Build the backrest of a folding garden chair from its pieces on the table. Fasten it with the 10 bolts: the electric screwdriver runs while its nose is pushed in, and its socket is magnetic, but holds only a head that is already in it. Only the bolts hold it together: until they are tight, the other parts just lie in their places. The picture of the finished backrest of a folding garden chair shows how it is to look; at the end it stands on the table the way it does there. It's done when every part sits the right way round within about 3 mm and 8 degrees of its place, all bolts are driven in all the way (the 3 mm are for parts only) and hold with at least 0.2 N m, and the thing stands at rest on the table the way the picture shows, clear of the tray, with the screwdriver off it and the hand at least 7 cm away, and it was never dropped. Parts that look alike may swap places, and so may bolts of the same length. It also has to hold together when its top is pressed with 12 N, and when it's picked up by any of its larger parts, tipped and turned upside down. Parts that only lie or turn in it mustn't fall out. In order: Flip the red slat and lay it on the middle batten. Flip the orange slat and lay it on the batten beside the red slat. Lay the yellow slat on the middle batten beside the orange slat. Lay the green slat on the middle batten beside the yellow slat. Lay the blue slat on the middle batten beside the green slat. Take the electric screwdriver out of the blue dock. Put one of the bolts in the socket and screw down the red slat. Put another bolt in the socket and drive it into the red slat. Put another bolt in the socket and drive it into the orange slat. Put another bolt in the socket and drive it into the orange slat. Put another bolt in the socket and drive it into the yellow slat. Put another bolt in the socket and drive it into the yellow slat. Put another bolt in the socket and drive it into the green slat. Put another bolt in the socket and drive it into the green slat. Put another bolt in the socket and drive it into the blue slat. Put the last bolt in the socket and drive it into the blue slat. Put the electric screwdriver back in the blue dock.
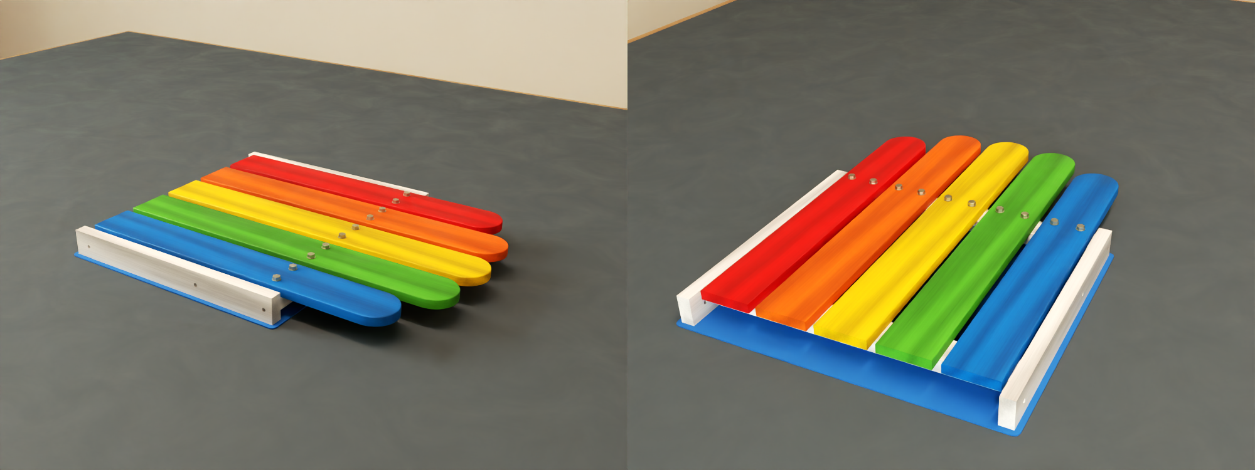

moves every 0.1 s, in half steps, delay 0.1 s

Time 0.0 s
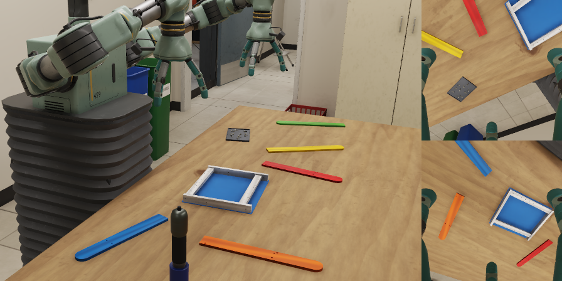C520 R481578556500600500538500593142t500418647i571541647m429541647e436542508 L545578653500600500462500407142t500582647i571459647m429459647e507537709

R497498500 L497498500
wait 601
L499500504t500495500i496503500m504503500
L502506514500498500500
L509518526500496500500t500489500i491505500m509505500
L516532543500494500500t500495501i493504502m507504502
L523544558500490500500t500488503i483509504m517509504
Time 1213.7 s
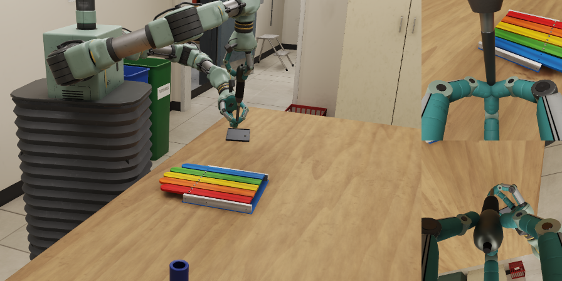C520 R531585658500598520455482587028t500474644i518509643m482510643e484538594 L530632668523548415418462457000t500507633i506496634m493496634e477589775

Rt499516493 L498496496483502496500t500497498i495505495m505503497
R496496499t499516493 L498498496481500496500t500498499i497503497m503502498
Rt499516493 L498498496482500494500
Rt499516493 L497498498486500495500
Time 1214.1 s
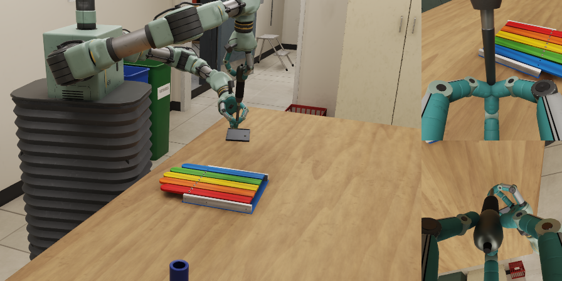C520 R530585658500598520455482587028t500474644i518509643m482510643e484538594 L530632668523538411417459461000t500507634i506496634m493496634e474597775

Rt499516493 L497500498492500497500
Rt499516493 L496504499496500499500
Rt499516493 L494512501
Rt499516493 L497522505502500501500
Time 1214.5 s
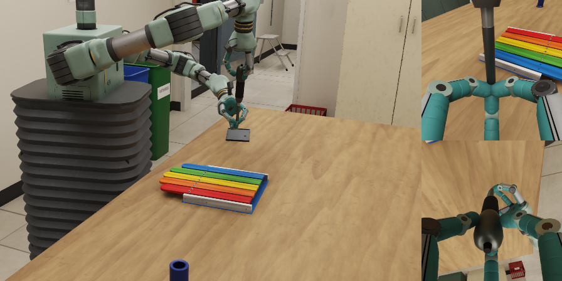C520 R530585658500598520455482587028t500474644i518509643m482510643e484538594 L530633668523534409417459463000t500507634i506496634m493496634e472601775

Rt499516493 L496530509504500501500i496503496
Rt499516493 L496530509506500502500
Rt499516493 L494524508t500498498i497502497
Rt499516493 L495514504
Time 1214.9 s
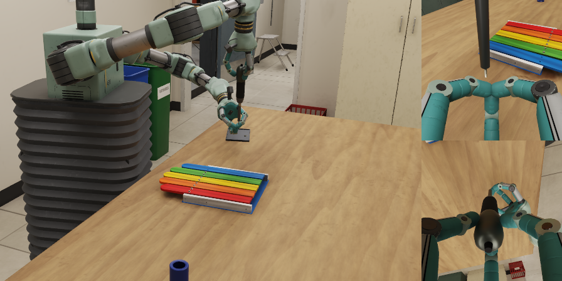C520 R530585658500598520455482587028t500474644i518509643m482510643e484538594 L530638670523537410417459462000t500506633i506497634m493496634e471602775

Rt499516493
Rt499516493 Lt500498499
Rt499516493
Rt499516493
Rt499516493
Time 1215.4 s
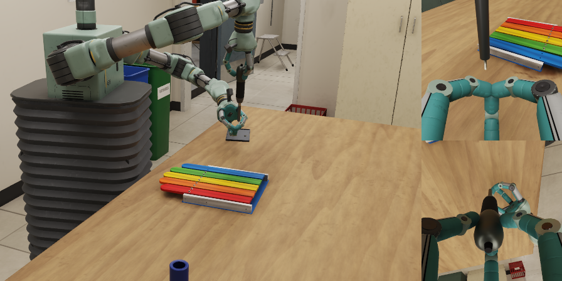C520 R530585658500598520455482587028t500474644i518509643m482510643e484538594 L529639670523537410417459462000t500506633i506497633m493496634e470603775

Rt499516493
Rt499516493
Rt499516493
Rt499516493
Rt499516493m515488491
Rt499516493
Rt499516493
Rt499516493m515488490
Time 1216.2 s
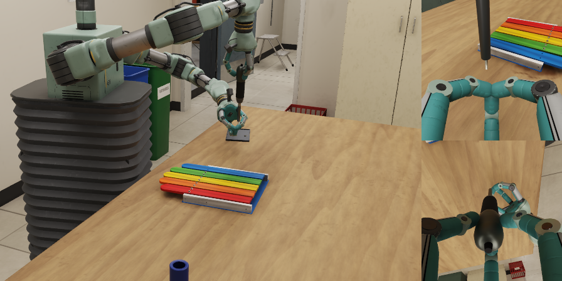C520 R530585658500598520455482587028t500474644i518509643m482510643e484538594 L529639670523537410417459462000t500506633i506497633m493496634e470603776

Rt499516493
Rt499516493
Rt499516493
Rt499516493
Rt499516493
Rt499516493
Rt499516493
Rt499516493
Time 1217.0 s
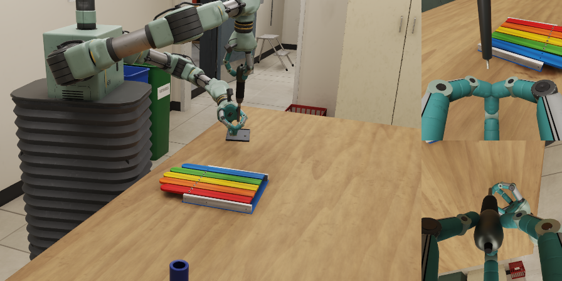C520 R530585658500598520455482587028t500474644i518509643m482510643e484538594 L529639670523537410417459462000t500506633i506497633m493496634e470603776

Rt499516493
Rt499516493
Rt499516493m516489490
Rt499516493
Rt499516493
Rt499516493
Rt499516493
Rt499516493i487491492
Rt499516493
Rt499516493
Rt499516493
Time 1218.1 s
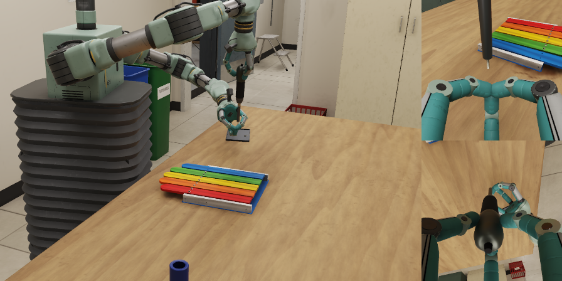C520 R530585658500598520455482587028t500474644i518509643m482510643e484538594 L529639670523537410417459462000t500506633i506497633m493496634e470603776

Rt499516493
Rt499516493
Rt499516493
Rt499516493
Rt499516493
Rt499516493
Rt499516493 Lt500497498i495502497m505503497
Rt499516493 L495494507t500493495i490505492m510506492
R495496497500498500500t499516493 L492492514502500501500t500491494i488507490m513507490
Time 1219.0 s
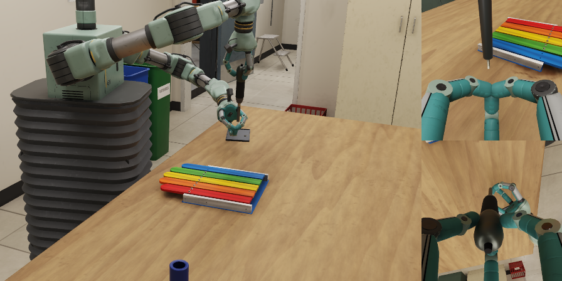C520 R530585658500598520455482587028t500474644i518509643m482510643e484538594 L529639670523537410417459462000t500506633i506497633m493496633e470603776

R489496485500490497500t499516493 L487488518502498511500t500495496i492504493m508505493
R481498472499478494500t499516493 L484486513500496527500t500500498i498501497m503502497
R466502451499462492500t499516493 L477480494500494552500t500512500i510494499m491495499
R454510433498446489500t499516493 L473478473503492576500t500504501i504498500m498499500e544450480
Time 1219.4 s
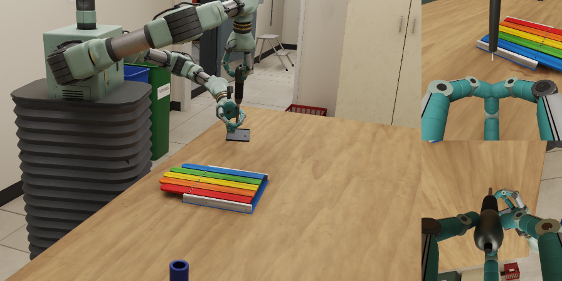C520 R528585654500598519445484582028t500474644i518509643m482510643e483538589 L527638673519540411425447460001t500508631i507496632m492496632e470599778

R440520415496430488500t499516493 L471476445508486599500t500511502i509494501m491495500
R434528404496420485500t499516493 L470480425513482617500t500503501i504498501m497498501
R429538400496414485500t499516493 L467486408522476628500t500511500i510494500m490494500
R429544400495412487500t499516493 L465492404529472631500t500516500i515491501m485491501
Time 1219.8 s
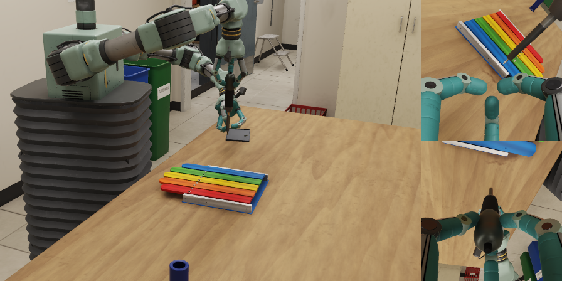C520 R517590638501598517413492548028t500474644i518509643m482510643e478540570 L521635661496551414478416451019t500518633i515492633m485491633e483589768

R433550408495416487500t499516493 L466500402537468627500t500515501
R437552416495422489500t499516493 L468506406541468618500m491495501e575464374
R448552431497436490500t499516493 L469510412541472598500
R459548444497450493500t499516493 L469514416534478576500t500501500
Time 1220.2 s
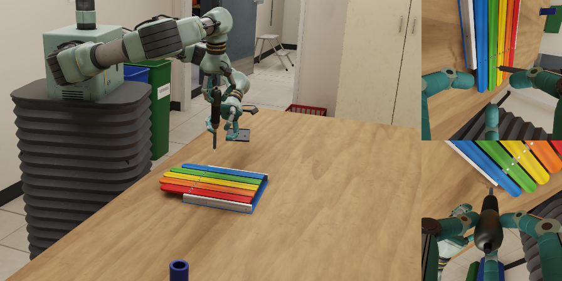C520 R508599624500599515400500506028t500474644i518509643m482510643e472543557 L516636647472558423540434436048t500532634i528484634m472484634e494584752

R474538464498468496500t499516493 L471516430524486549500
R484530481497482498500t499516493 L472518446515492528500
R493520495498492499500t499516493 L478514465507496510500
R498512503t499516493i487492493 L482510477
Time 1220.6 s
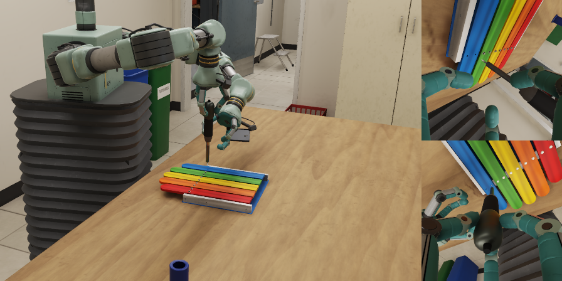C520 R503607618500599514401502486028t500474644i518509643m482510643e468548549 L510640634461559429562460433049t500533634i528483634m472484634e501583735

Rt499516493 L488504489
Rt499516493
R497496500t499516493
Rt499516493
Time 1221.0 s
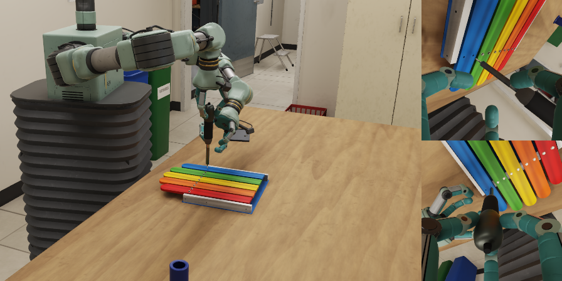C520 R504608618500599514401502486028t500474644i518509643m482510643e469548549 L509640632461559429562460433049t500533634i528483634m472484634e501583734

Rt499516493
Rt499516493
Rt499516493
Rt499516493
Rt499516493
Rt499516493
Rt499516493
Rt499516493
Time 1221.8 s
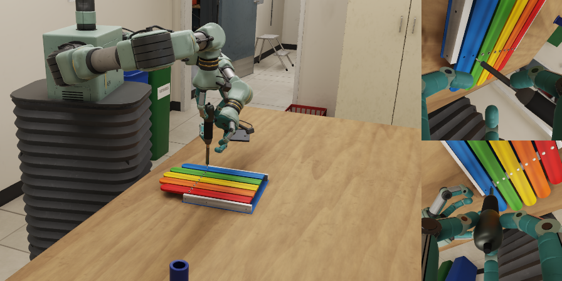C520 R503608618500599514401502486028t500474644i518509643m482510643e469548549 L509640632461559429562460433049t500533634i528483634m472484634e501583734

Rt499516493
Rt499516493
Rt499516493i488491493m517489489
Rt499516493
Rt499516493
Rt499516493i487492493
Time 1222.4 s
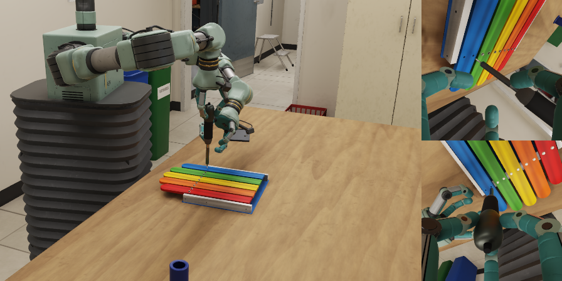C520 R503608618500599514401502486028t500474644i518509643m482510643e469548549 L509640632461559429562460433049t500533634i528483634m472484634e501583734

Rt499516493m516488490
Rt499516493
Rt499516493
Rt499516493
Rt499516493
Rt499516493m515488490
Rt499516493
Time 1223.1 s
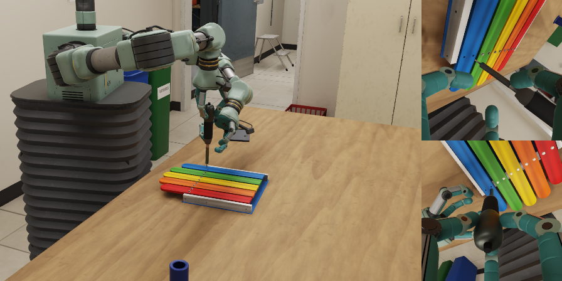C520 R503608618500599514401502486028t500474644i518509643m482510643e469548549 L509640632461559429562460433049t500533634i528483634m472484634e501583734

Rt499516493
Rt499516493
Rt499516493
Rt499516493
Rt499516493
Rt499516493
Rt499516493
Rt499516493
Rt499516493i486493493
Rt499516493
